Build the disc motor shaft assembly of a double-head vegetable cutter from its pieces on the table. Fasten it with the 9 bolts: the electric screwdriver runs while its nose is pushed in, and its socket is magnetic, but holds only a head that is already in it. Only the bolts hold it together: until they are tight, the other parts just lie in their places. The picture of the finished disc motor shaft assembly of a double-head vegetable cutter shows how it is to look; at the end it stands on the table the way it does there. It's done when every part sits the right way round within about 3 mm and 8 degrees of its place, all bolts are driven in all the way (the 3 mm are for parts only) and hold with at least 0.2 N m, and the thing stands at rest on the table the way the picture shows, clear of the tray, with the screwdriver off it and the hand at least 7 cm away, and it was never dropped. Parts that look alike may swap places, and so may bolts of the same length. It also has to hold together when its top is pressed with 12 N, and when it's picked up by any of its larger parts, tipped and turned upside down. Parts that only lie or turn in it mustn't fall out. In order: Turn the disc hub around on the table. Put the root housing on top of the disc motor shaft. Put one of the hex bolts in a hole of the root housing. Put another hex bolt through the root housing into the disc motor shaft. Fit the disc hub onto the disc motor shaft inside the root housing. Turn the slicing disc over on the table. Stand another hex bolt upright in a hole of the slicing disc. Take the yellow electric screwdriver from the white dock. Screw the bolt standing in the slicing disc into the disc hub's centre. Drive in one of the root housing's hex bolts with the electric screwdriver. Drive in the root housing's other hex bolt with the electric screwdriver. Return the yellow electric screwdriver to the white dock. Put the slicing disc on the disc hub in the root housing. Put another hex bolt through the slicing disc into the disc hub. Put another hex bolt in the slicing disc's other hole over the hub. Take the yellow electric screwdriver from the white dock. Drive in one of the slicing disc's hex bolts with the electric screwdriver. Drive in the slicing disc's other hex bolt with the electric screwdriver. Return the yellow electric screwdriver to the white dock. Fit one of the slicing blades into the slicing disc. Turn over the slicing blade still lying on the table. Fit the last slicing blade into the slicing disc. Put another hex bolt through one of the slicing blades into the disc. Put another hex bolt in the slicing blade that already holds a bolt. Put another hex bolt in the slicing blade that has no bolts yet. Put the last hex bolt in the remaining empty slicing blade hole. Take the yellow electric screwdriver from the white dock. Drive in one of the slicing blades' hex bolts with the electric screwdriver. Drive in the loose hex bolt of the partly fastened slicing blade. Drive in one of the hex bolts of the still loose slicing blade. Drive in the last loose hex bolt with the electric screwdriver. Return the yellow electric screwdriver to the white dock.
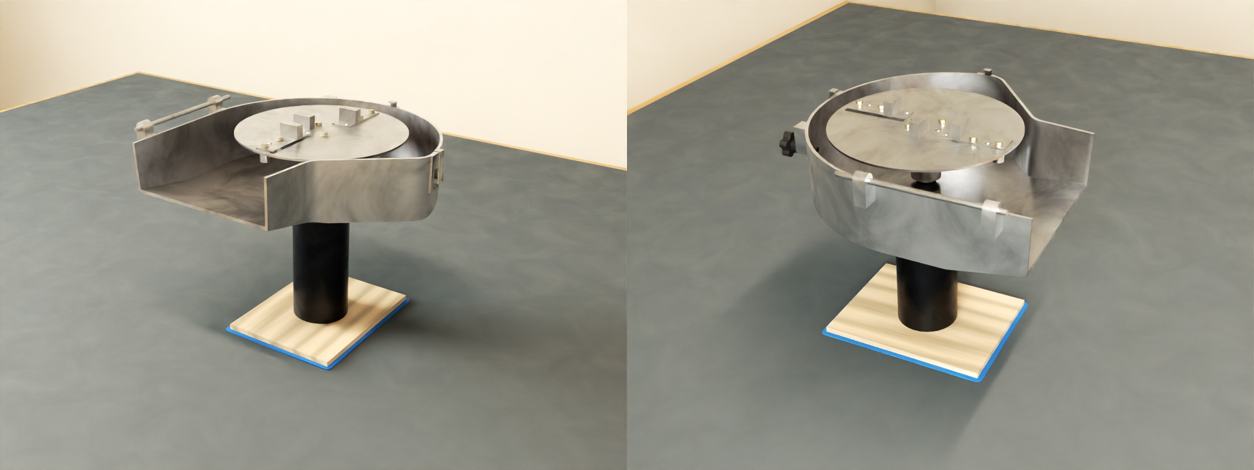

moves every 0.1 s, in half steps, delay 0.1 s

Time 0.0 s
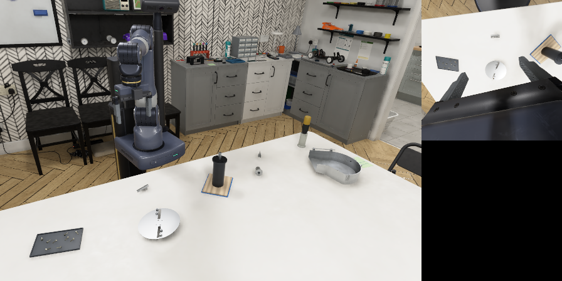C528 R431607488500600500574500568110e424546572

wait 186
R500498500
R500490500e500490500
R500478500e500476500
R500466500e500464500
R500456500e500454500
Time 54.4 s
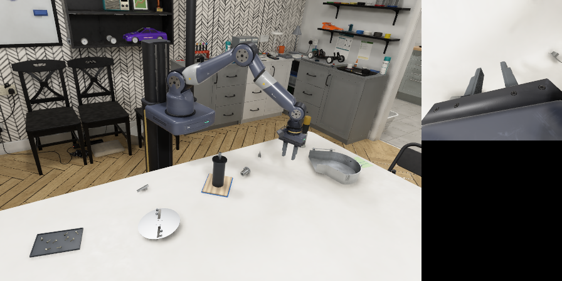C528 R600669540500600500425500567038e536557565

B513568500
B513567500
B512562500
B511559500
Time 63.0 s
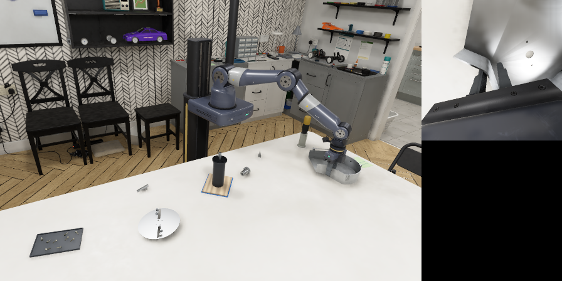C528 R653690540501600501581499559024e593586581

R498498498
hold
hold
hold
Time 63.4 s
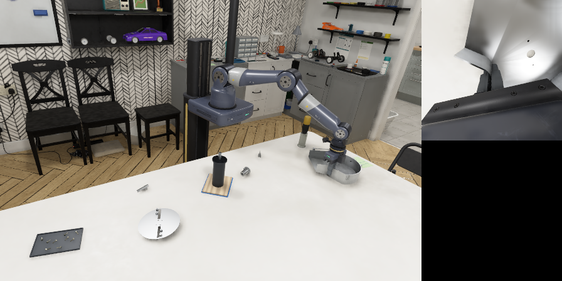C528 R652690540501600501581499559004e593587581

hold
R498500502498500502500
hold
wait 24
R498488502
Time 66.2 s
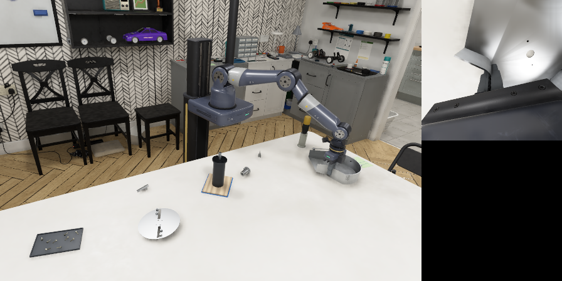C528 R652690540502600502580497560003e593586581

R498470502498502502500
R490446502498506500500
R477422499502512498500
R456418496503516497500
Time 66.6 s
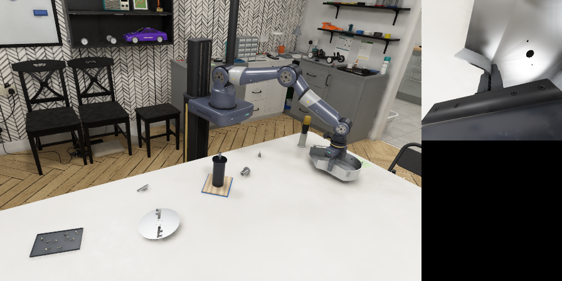C528 R651683541500600499582501557003e593581582

R439430495503518497500
R429440495502522498500
R427446494502524498500
R423452493503524497500
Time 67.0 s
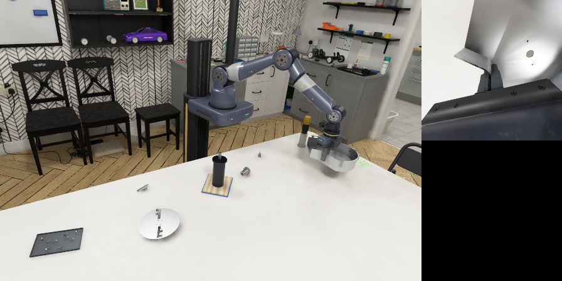C528 R638669539500600499590500544003e585562582

R418456492503526497500
R416460492502528498500
R417464494502530498500
R415468497502530498500
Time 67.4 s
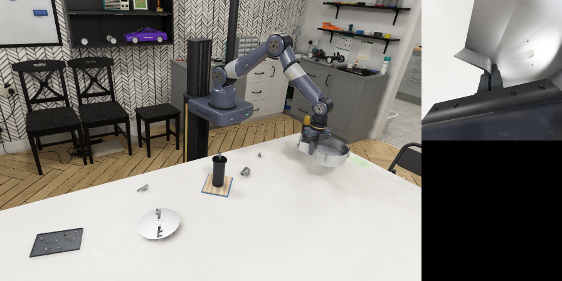C528 R620661537501600499597499524003e575548581

R413468497501530496500
R415468497501532496500
R415472495502534498500
R415474495502534498500
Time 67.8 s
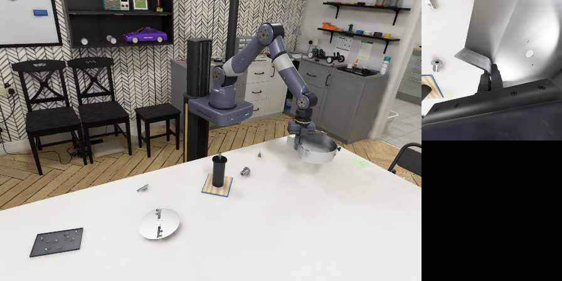C528 R602655536502600499600498500003e564537582

R417476496500532498500
R415476497499532496500
R413476495501534496500
R408474494501534496500
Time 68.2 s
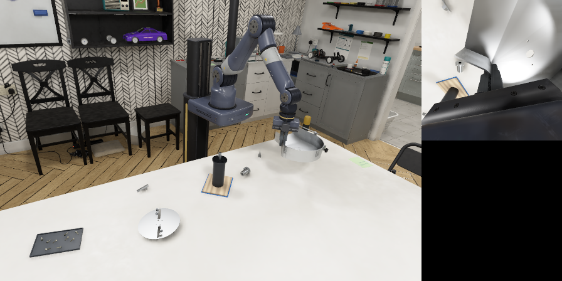C528 R583650535502600498597498474003e553530583

R408474494500532498500
R413476495500532498500
R413476495500534498500
R415478495497532497500
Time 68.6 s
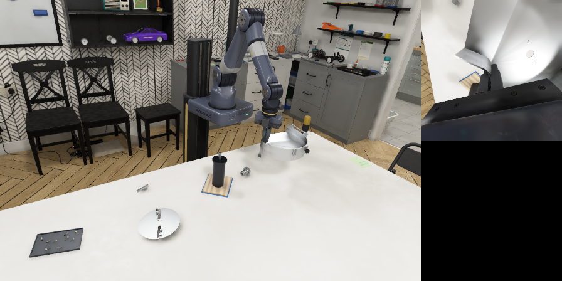C528 R564646534502600499587498450003e541524585

R412478493497530497500
R421480495500526498500
R434484497500522498500
R448488497498516498500
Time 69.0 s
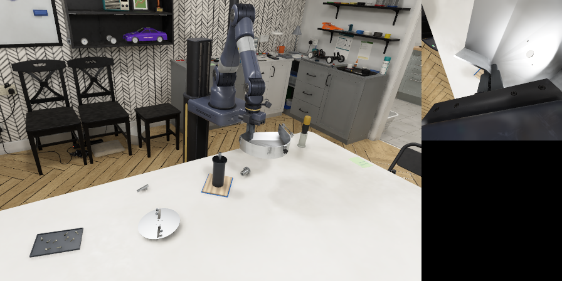C528 R545642533502600498573498432003e532521587

R464488496498512498500
R479490497
R493494497497502497500
hold
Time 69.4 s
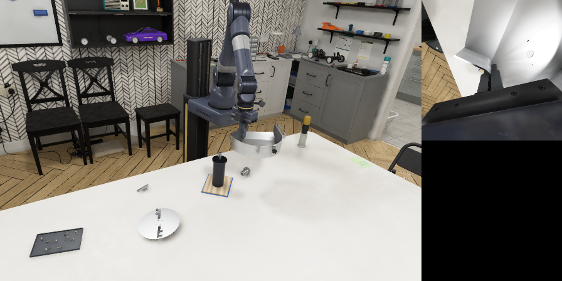C528 R538641532501600498568498427003e528520588

hold
R500496502497500497500
hold
R500494500497500497500
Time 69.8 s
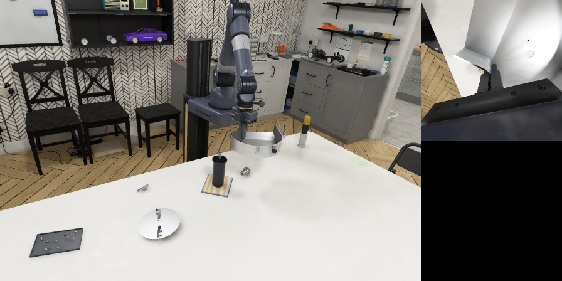C528 R539641532502600497568497426003e527520588

hold
R500496500
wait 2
R500496502497500497500
hold
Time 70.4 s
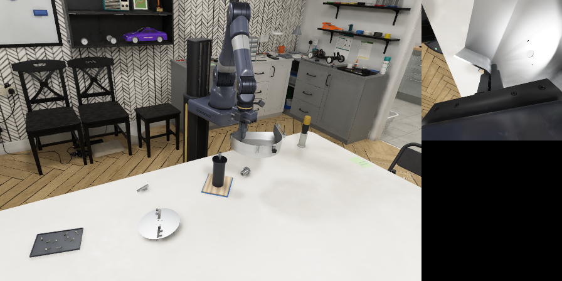C528 R539641532502600497568496426003e527520588

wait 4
R498494500
R488492501497504497500
R473490500497508497500
R455488500498512498500
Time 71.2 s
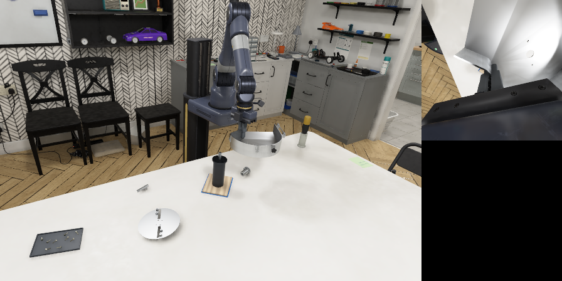C528 R537641532503600497567496426003e527519589

R440488499500516498500
R425488496499520496500
R414490493497522497500
R410494492498520498500
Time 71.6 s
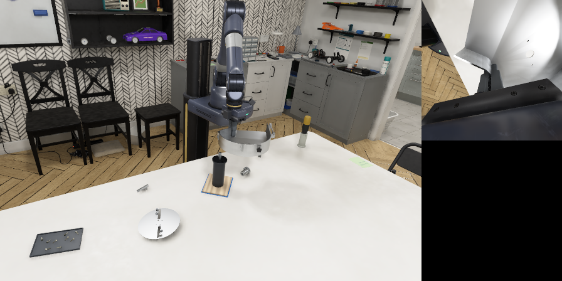C528 R525639532503600497557496418003e521518590

R417500494498516498500
R434510497498512498500
R452520498498508498500
R477528499498504498500
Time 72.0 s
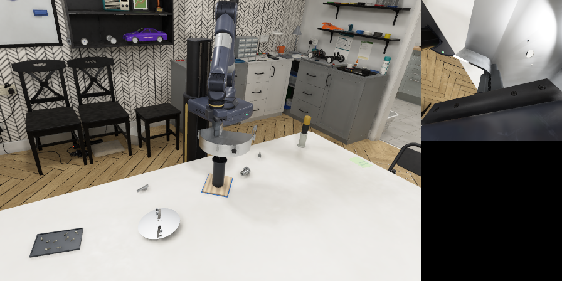C528 R507640530503600497546496411003e513519588

R494530499
R500516502
R500500502496500499500
hold
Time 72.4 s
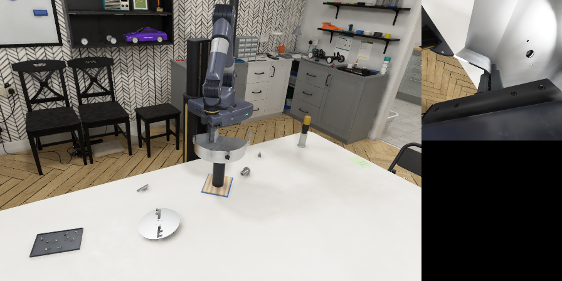C528 R504647530503600497544496410003e511522584

R502494500
R502496500
hold
hold
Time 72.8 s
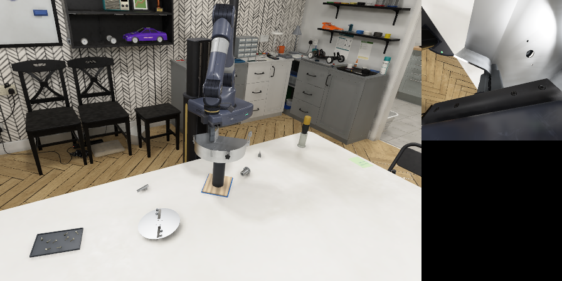C528 R504646530503600496544495410003e511522584

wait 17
R504500499498500500500
R506502499
R504502499
R502500502498500498500
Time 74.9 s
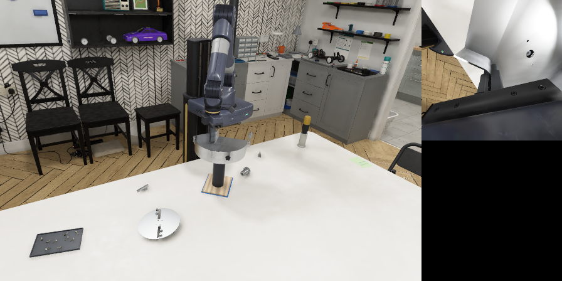C528 R504647530501600497544496410003e512523583

hold
R503498503
R503498503
R503498505
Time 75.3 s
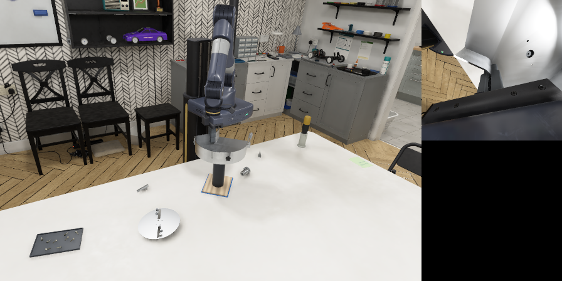C528 R505648530501600496544496410003e512523583

hold
R500498502
R500498498
R498500498
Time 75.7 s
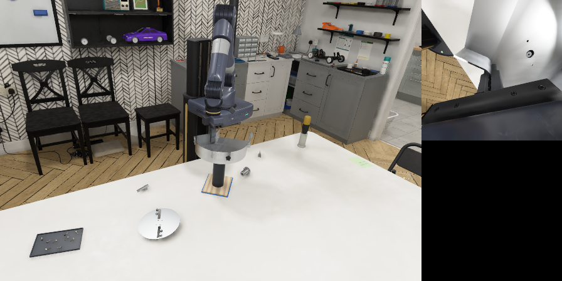C528 R505648530501600496544496410003e512522583

hold
R496500501
R496500501
hold
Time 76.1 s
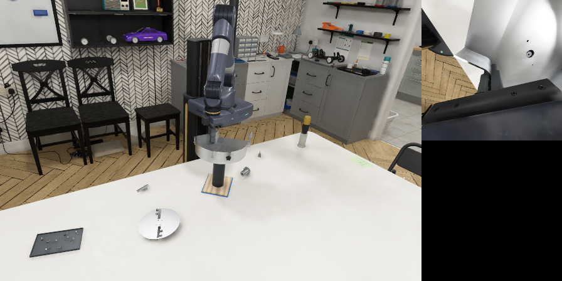C528 R505648530502600496545495411003e511523583

R500502500
hold
R502502500
hold
hold
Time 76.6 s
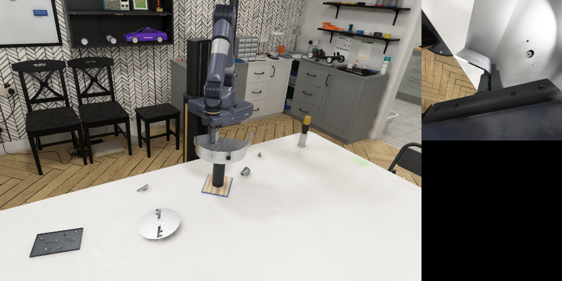C528 R505648530502600495544495410003e512523583

R500502500
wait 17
R500500500
R498496500
hold
R500496500
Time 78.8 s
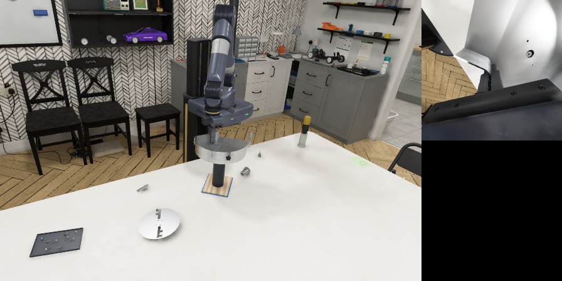C528 R505648530502600496544496410003e512523583

hold
R500498502
R501498504
hold
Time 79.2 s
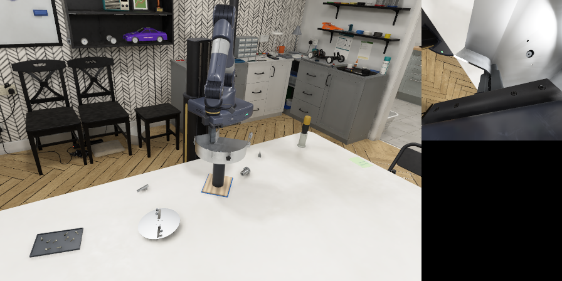C528 R505648530502600496544496410003e512523583

R500498500
R499498496
hold
R498498498
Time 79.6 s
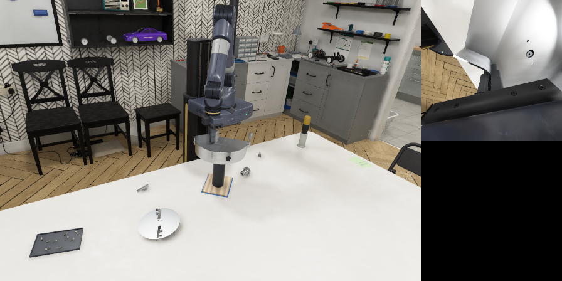C528 R505648530502600497544496410003e512523583

R496498501
hold
R498500500
R502500500
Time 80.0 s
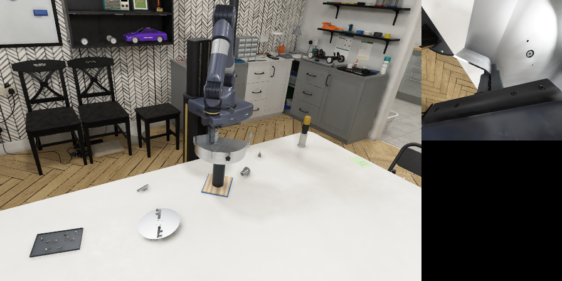C528 R504648530501600497544497410003e511523583

hold
hold
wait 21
R500500500
R500508500
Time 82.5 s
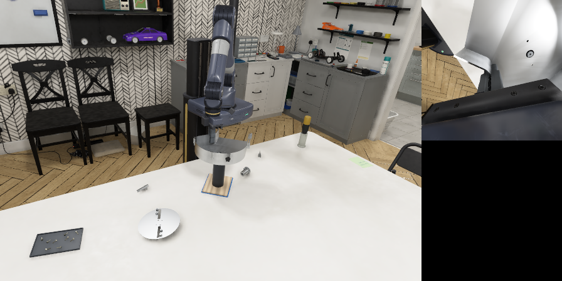C528 R504649530501600497544497410003e512523583

R500514500
R500516500
R500516500
R500516500
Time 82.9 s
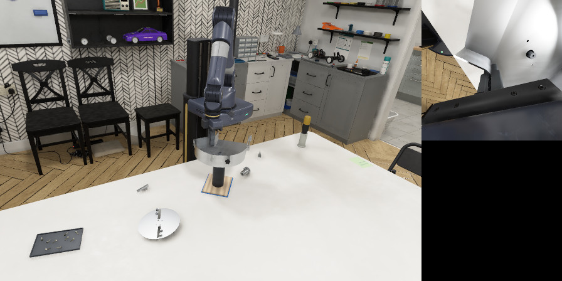C528 R504652530501600497544497410003e511525580

R500512500
R500504500496502499500
R500500500
R502500498
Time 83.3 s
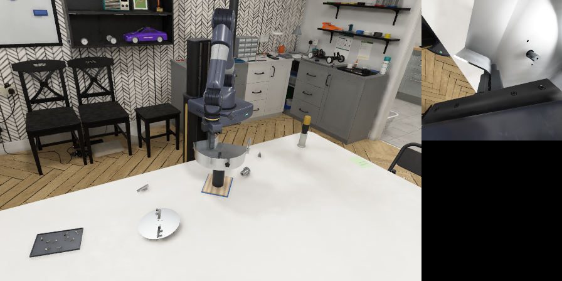C528 R504655530501600496544496410003e511526578

hold
R502498500
hold
R500498500
hold
R498498498
hold
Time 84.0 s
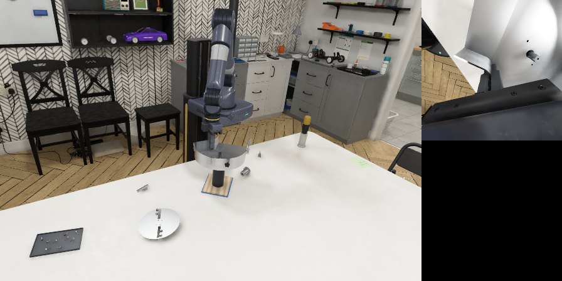C528 R504656531502600496544496410003e511526578

hold
hold
hold
R500500500
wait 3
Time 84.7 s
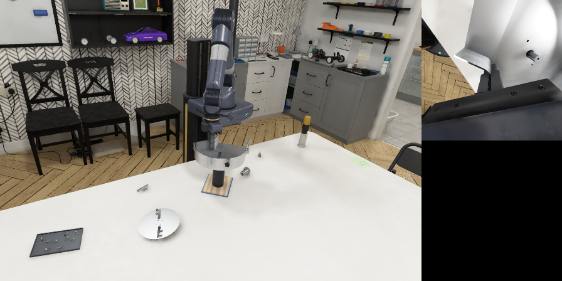C528 R504656531502600496544495410003e511526578

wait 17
R500502498502500502517
hold
hold
hold
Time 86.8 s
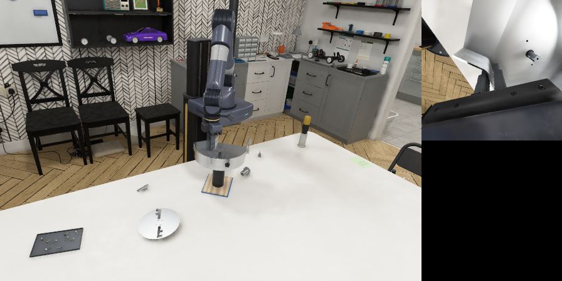C528 R504656530501600497544496410016e511527577

hold
hold
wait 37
R500496502
R500484502
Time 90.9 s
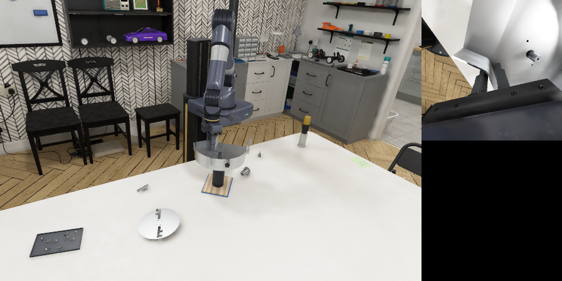C528 R504656530501600497544496410020e511527577

R500470502
R500456502
R500448502
R500444502
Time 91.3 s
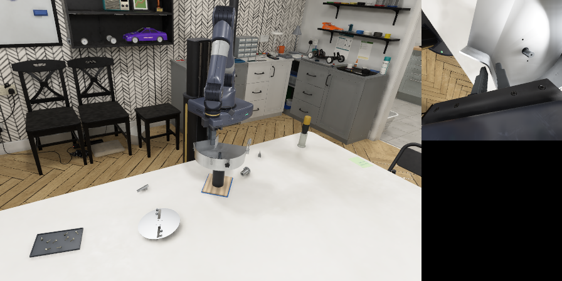C528 R504649530501600497544496410020e511524582

R500446500
R500452500
R500464498
R500480498
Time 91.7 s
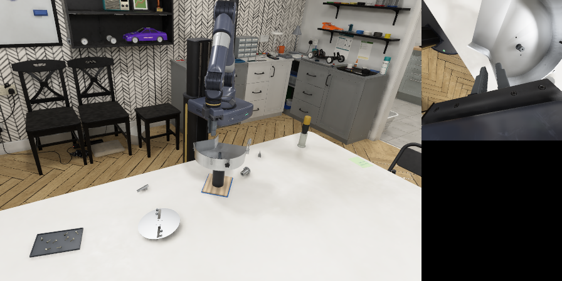C528 R504638530501600497544496410020e513519589

hold
hold
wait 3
R500500502 B500498500
B498491500
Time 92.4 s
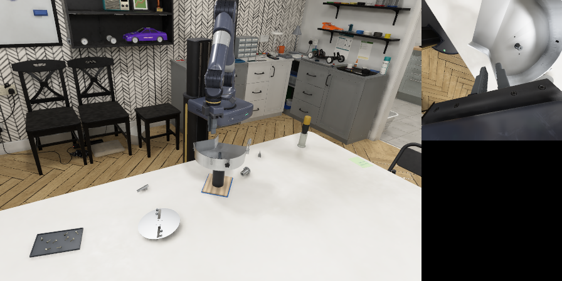C528 R504636530501600497544496410020e513518591

B496482500
B495473500
B494465500
B492458500
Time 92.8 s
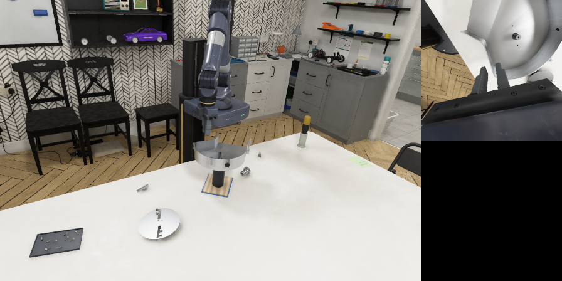C528 R497636526501600497544496410020e507518587

B490451500
B489444500
B489440500
B488436500
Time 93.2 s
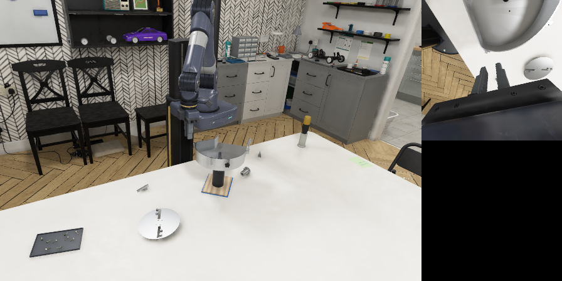C528 R477636514501600497544496410020e488518576

B487434500
B487433500
B487433500
B487433500
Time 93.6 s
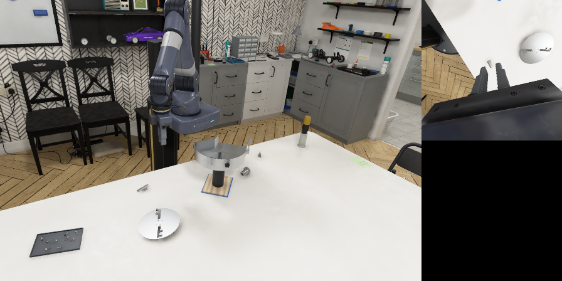C528 R452636498501600497544496410020e463518561

B488436499
B488440499
B489445500
B491451500
